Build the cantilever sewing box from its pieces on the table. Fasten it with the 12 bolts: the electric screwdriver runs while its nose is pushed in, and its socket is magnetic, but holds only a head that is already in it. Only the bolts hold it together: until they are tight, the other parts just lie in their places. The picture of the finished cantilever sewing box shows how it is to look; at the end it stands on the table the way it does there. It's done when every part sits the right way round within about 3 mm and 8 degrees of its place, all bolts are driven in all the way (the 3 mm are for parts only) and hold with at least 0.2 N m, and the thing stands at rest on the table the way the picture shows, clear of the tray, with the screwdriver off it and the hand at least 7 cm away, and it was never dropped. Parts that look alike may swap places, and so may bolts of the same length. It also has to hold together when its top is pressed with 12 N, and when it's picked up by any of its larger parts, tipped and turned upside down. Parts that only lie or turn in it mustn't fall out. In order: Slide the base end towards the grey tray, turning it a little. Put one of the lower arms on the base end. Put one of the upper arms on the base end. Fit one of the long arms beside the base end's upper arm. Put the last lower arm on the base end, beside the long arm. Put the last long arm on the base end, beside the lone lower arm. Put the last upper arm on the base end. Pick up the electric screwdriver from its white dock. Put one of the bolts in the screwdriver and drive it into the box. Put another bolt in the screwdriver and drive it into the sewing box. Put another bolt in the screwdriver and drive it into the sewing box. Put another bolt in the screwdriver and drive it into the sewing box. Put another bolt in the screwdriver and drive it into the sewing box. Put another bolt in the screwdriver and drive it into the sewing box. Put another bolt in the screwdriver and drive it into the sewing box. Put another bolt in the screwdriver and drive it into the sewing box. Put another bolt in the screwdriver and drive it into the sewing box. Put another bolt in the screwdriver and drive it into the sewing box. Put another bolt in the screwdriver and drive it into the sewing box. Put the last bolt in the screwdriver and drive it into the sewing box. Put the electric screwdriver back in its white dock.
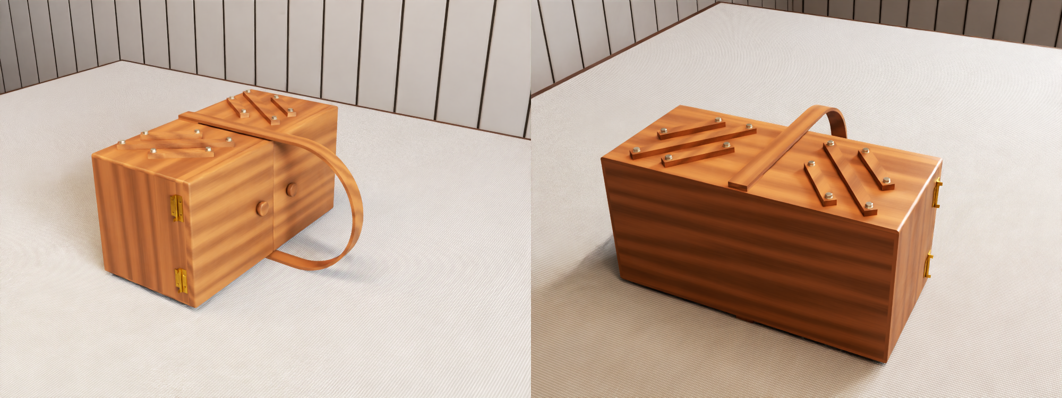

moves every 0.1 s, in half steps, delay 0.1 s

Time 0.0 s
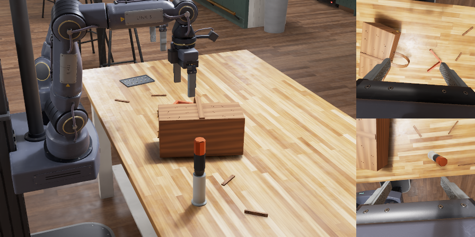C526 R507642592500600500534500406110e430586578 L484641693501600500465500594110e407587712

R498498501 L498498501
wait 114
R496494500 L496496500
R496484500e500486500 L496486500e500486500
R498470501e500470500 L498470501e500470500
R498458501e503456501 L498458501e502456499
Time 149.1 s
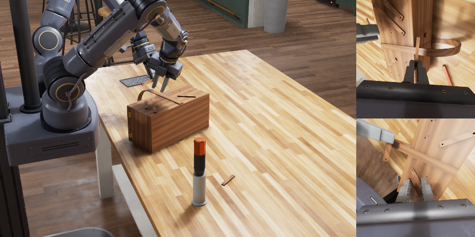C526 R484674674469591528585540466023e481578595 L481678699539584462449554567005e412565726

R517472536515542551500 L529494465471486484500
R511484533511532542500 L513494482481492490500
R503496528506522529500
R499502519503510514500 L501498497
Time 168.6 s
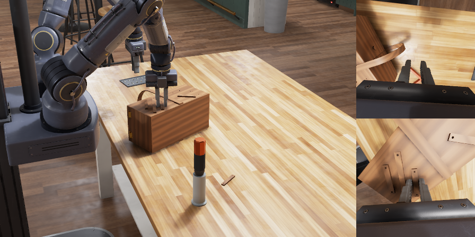C526 R487689664500600500600500510018e479577607 L459677723501600500465500594020e408559716

hold
hold
hold
hold
hold
R499498498
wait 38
R497496499500500500509
R499482498
R500462496
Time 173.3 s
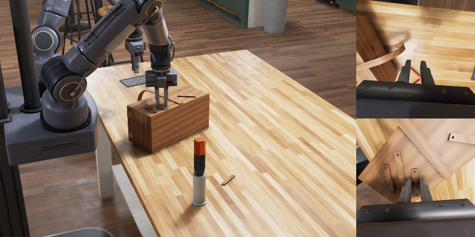C526 R487688664500600500600500510017e479577607 L459677723501600500465500594020e408558716

R501440486501506497500
R505422470502512495500
R510424445505518493500
R516438424506524490500
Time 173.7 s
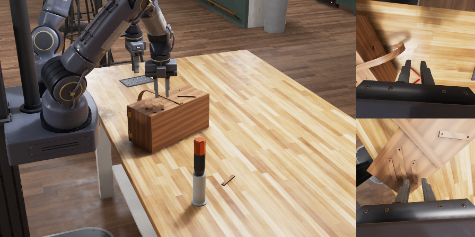C526 R488676661502600500600498505026e473570599 L459677723501600500465500594020e408558716

R521452407506528490500
R519462399506528490500
R519474399506526490500
R519484399506524490500
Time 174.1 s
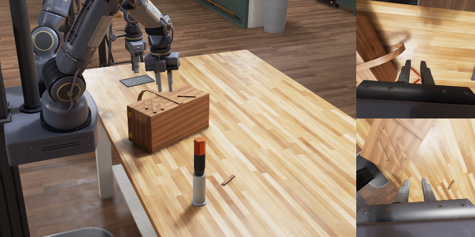C526 R492665642510599505598491485026e459561582 L459677723501600500465500594020e408559716

R521492398507524492500
R520498397507524492500
R521500398507522492500
R520502397508522494500
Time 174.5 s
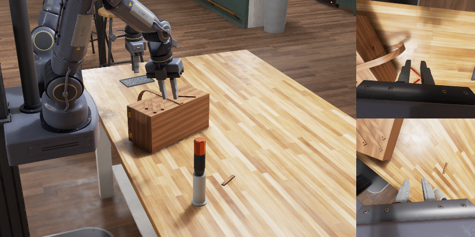C526 R497663620518598508593486467026e444557570 L459677723501600500465500594020e408559716

R520506397508520494500
R523510393507520492500
R521514394507522492500
R518518398508522494500
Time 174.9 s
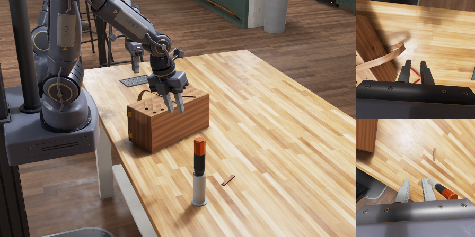C526 R502664596525596510586483451026e435556566 L459677723501600500465500594020e408559716

R520518397508520494500
R521516398510520493500
R518522398510520493500
R518528400510520493500
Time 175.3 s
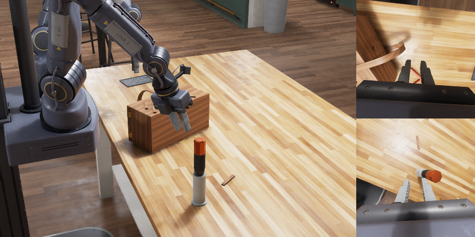C526 R507668574531594513575484436026e435556564 L459677723501600500465500594020e408559716

R519532399511520494500
R518534398511520494500
R518536400511520494500
R518536405512520493500
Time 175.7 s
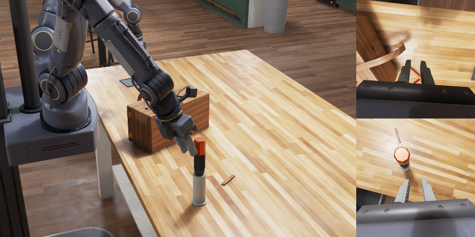C526 R511676551537592515564487424026e443561558 L459677723501600500465500594020e408559716

R519540407512520493500
R520544408512520493500e520556435
R519550411514522493500
R517558412514522493500
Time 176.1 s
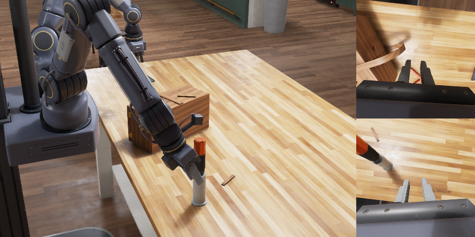C526 R516685531543588518551492415026e449572545 L459677723501600500465500594020e408559716

R514566420512518493500
R514572432509514495500
R511582440505508497500
R508580455
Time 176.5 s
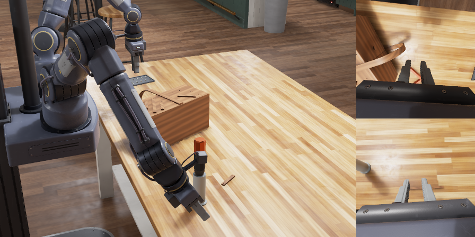C526 R520700512550584520539499408026e453589530 L459677723501600500465500594020e408559716

R501566472
R499546489
R499522498
hold
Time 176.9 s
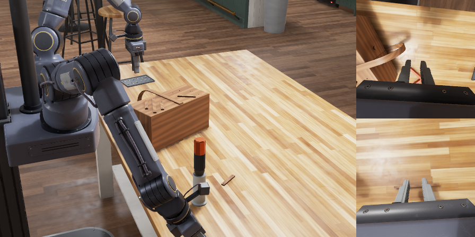C526 R521715505550584521538500408026e456603524 L459677723501600500465500594020e408559716

hold
hold
hold
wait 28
R498498501496496502494
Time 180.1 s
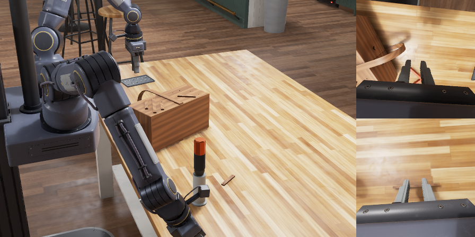C526 R521716505550584520538500407026e456604523 L459677723501600500465500594020e408559716

R496498502490486503500
R496500505480472504500
R492502506470456507500
R491502509465444511500
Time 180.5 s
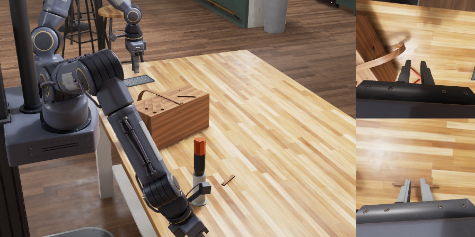C526 R521716506545587518552491415020e457603525 L459677723501600500465500594020e408559716

R490504512466438513500
R491504514468438512500
R491504514471438513500
R491506514472434515500
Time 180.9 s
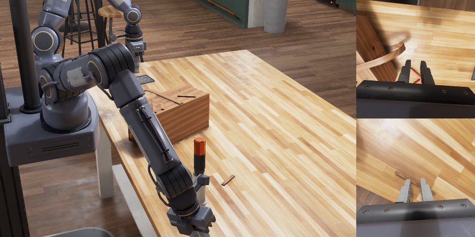C526 R519718508529595512586480452020e463600530 L459677723501600500465500594020e408559716

R491506514475434518500e540498533
R491504514478434518500
R491504514481434519500
R490508512485438519500
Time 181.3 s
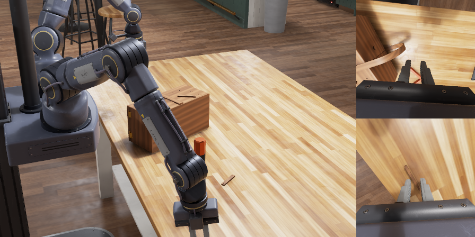C526 R518719511511599505599488504020e471600536 L459677723501600500465500594020e408558716

R492512511491450516500
R493518508494468510500
R496524505497486504500
R496522500498496501500
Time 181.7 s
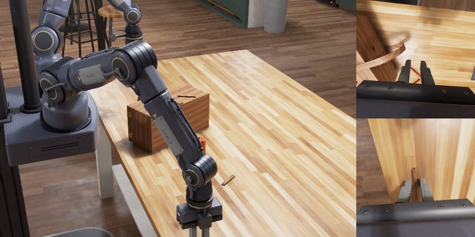C526 R516723512500600500593500536020e476602540 L459677723501600500465500594020e408559716

R498518501
R498510501
hold
R496498502500500500480
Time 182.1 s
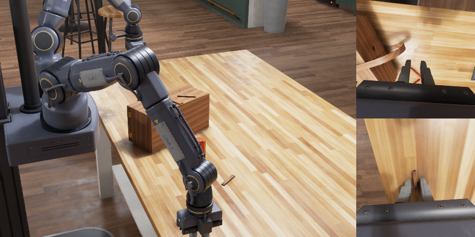C526 R516727512500600499593500537020e477606539 L459677723501600500465500594020e408559716

hold
R498498501
hold
hold
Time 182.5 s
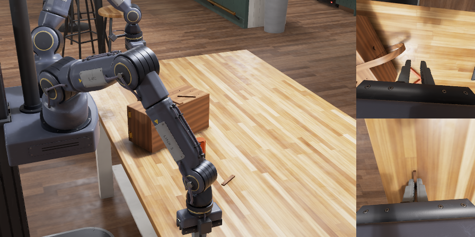C526 R516727512500600499593500537005e477606539 L459677723501600500465500594020e408559716

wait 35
R498494501 L499498498497500499504
R498478501 L505498488491500496500
R499458503502502499500 L515496472483500493500
R499436507503506501500 L529490448476500492500
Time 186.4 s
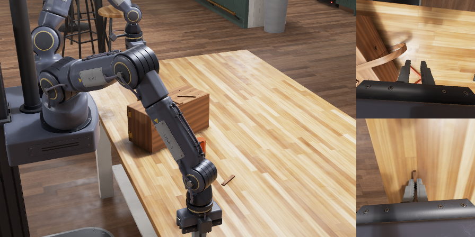C526 R516725512500600500593500537005e477604540 L460677721502600497465503594024e408559717

R498418510504510503500 L541486427472500490500
R498404517506516503500 L546486415468500487500
R497400524509520504500 L548484411468502487500
R494404535512522505500 L549482413469500489500
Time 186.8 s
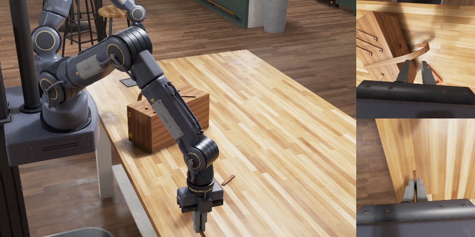C526 R517708515499600503596500530005e472592543 L469674706510597477466525591024e409560719

R496406548513526507500 L552482409469500489500
R491414561514528509500 L548486411471500488500
R488420572512526510500 L547488410469500489500
R489426583512526510500 L548486407468500487500
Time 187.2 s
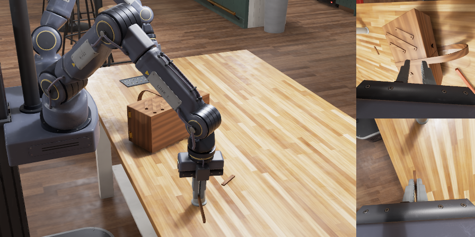C526 R516688525495599512599503511005e466580549 L480671687517588457469547583024e415564722

R491436591512528510500 L550488410470500486500
R491446595512528510500 L547492414472500490500
R489458596510526511500 L541498424477500492500
R489468599511526512500 L527504443
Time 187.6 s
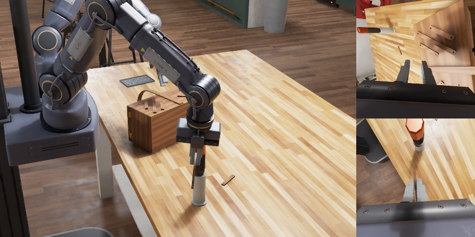C526 R514674544492597521599510491005e460570556 L491669667523575439474566571024e425572726

R488476601511526512500 L512506467496500497500
R486480602511524512500 L503502485
R485484605509524513500
R488490606509524513500e501490527
